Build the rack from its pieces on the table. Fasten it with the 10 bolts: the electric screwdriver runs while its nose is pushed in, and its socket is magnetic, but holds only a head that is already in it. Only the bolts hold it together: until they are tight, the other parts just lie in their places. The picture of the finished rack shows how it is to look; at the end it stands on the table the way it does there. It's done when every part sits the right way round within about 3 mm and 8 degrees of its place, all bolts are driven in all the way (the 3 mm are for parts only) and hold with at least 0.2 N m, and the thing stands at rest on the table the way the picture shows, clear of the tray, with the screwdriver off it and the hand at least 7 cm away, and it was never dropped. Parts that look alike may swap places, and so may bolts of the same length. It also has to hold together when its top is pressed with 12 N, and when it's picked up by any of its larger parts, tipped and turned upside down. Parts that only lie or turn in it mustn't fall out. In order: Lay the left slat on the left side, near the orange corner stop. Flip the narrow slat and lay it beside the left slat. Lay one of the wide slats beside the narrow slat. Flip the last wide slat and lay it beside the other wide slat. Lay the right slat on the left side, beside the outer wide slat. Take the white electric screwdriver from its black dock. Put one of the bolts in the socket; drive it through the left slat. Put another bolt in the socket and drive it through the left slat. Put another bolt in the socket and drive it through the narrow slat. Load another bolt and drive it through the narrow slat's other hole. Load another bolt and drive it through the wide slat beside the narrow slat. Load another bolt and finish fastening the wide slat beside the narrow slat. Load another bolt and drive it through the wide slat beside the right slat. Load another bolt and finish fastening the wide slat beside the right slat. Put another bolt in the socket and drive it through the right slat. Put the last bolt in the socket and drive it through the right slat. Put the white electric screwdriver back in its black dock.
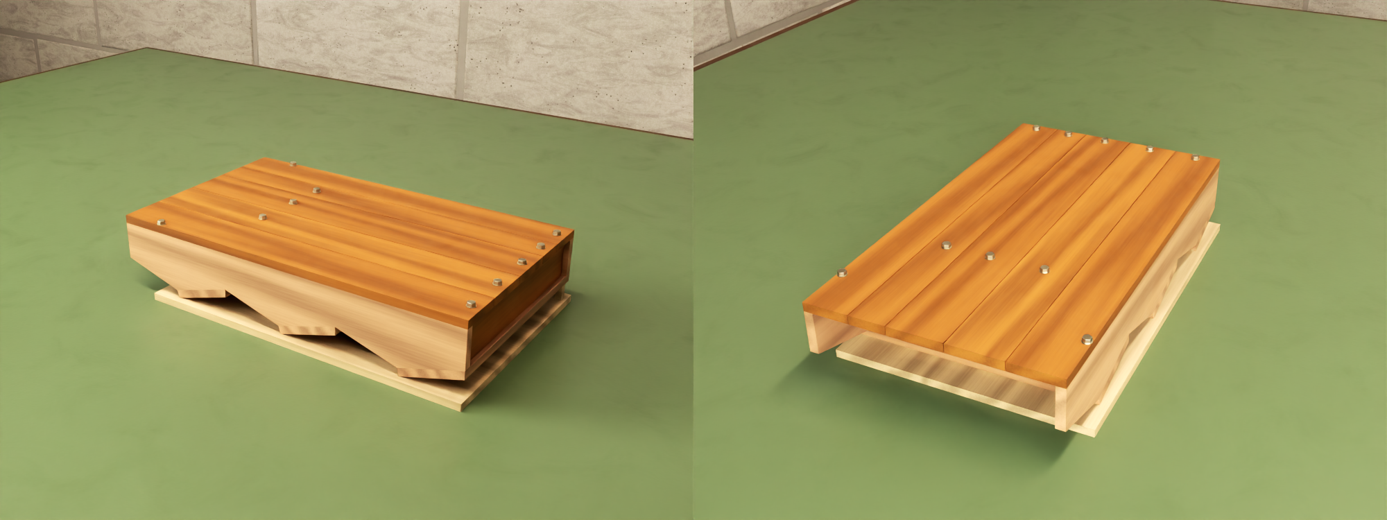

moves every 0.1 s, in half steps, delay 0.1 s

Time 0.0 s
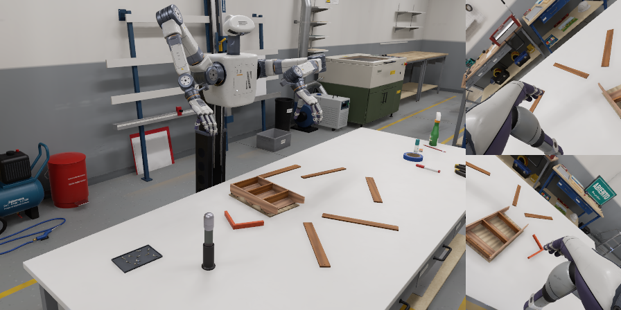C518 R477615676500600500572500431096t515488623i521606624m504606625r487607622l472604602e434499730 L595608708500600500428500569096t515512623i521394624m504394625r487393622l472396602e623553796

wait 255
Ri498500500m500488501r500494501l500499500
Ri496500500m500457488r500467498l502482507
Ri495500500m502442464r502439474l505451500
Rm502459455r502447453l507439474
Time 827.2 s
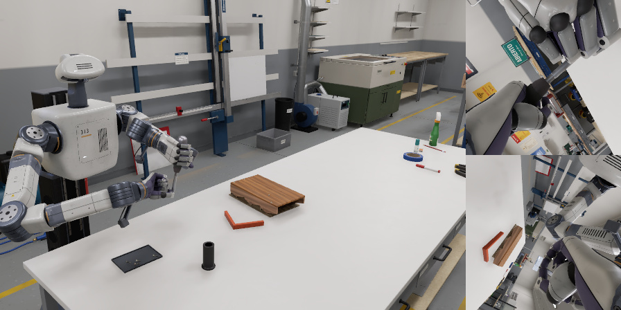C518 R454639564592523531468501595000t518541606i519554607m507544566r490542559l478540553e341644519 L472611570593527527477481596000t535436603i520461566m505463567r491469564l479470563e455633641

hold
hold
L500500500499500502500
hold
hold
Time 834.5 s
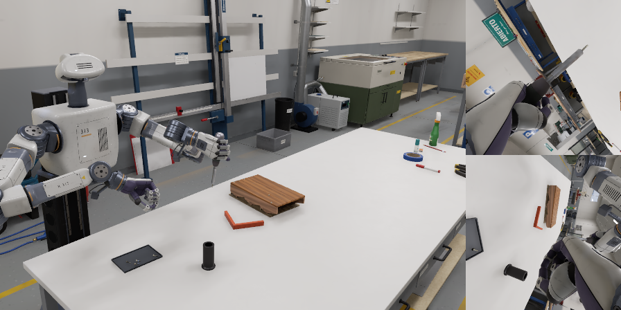C518 R437652555562565456554506584000t518541606i519553608m507544570r490541562l478540556e328629511 L505616604588521543460481590000t535436603i520461566m506463567r491469564l479470563e466638674

R478502490528584531500 L575520578501488498500e505500576
R477504486531584528500 L573522579501488498500
R475506486534584523500 L573520581501488498500
R473508485539584520500 L573524581501488498500
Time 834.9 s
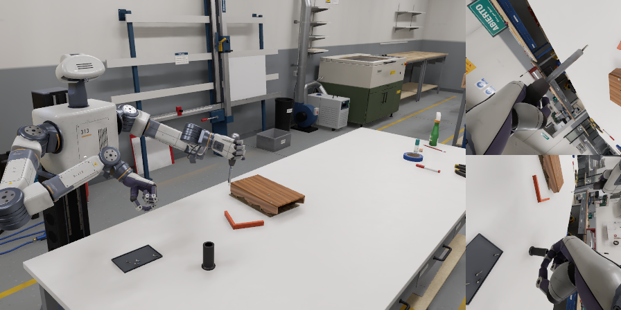C518 R432653553519583447589509545000t518541606i519553608m507544570r490541562l478540556e343631514 L519621619584518551452481586000t535436603i520461566m506463567r491469564l479470563e467639688

R471510486542582515500 L575522578501488498500
R469512480542578509500 L576520576503488497500m499492494
R464518475541568505500 L576518574503488497500
R452530470540556501500 L576518574501488498500
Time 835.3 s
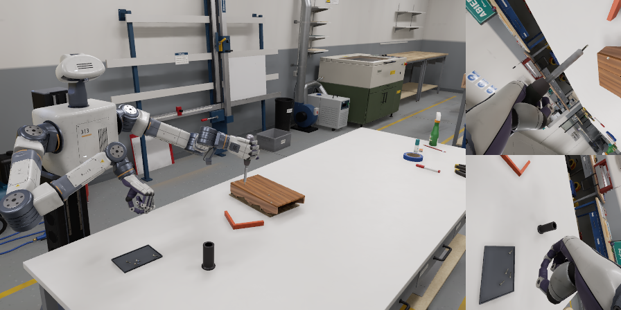C518 R425656551486595471599513495000t518541606i519553608m507544570r490541562l478540556e347634516 L534625635580516558445480581000t535436603i520461566m506463567r491469564l479470563e465639700

R442542467539540499500 L576520576501488498500
R431554464539524497500 L579520579501490498500e497488538
R430558466536512494500 L577524578503490497500i500494493
R440562472529506494500 L574526574501490498500
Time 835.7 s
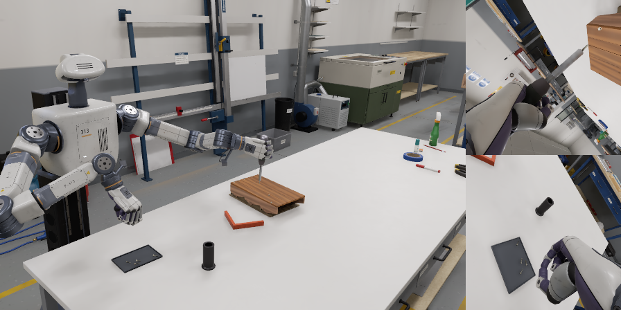C518 R414663546482598503594518471000t518541606i519553608m507544570r490541562l478540556e330639515 L549629651575513565438480576000t535436603i520461566m505463567r491469564l479470563e464638708

R454564478522504496500i500500501 L565530565501490498500
R473564487512500499500t498491506i498509506m500500501r500499501l500500501 L551536552502492499500
R485560492506500500500t497477511i497524510m500500502r500499503l500500502 L536542537
R495552497t497470510i497530509m500499503r500499503 L518542520500498500500
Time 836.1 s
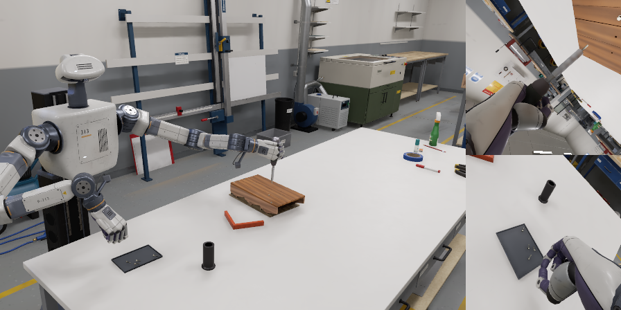C518 R405676542485597519593520471000t518539608i519555610m507544570r490541562l478540556e310638516 L562635664570510570432480571000t535436603i520461566m505463567r491469564l479470563e464637711

R498544499t497479506i498522505m499500503r500500502l500500502 L507540508i500494492
R498534501t498487502r500500502l501499502 L498538501
R498522501r500500501 L498530501
R501510502 L499522498
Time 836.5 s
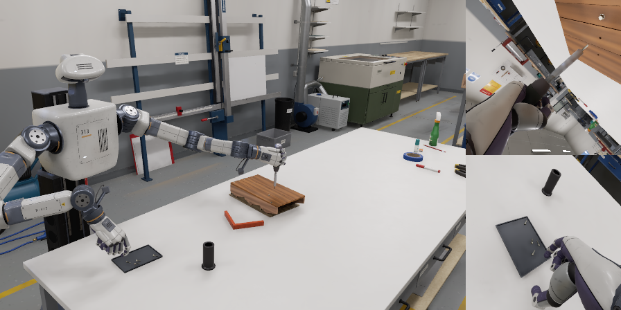C518 R404685541485597520593521471040t514510619i515585619m506544574r490540565l478540559e308640517 L565643667570510571432480570000t535436603i520461566m505463567r491469564l479470563e462640711

R501504502 L500512500r498490491
L499506498
Rt501500500 L499502498
Lm500493493
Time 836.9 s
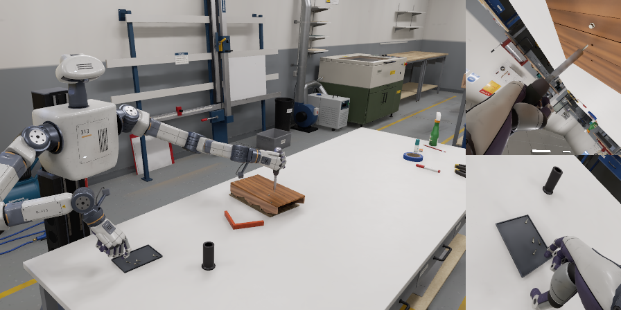C518 R404686542485597520593521471043t514507619i515586620m506544574r490540566l479539560e308641517 L565647667570510571432480570000t535436603i520461566m505463567r491469564l478470563e462641711

hold
hold
hold
hold
Li501494492m500492494
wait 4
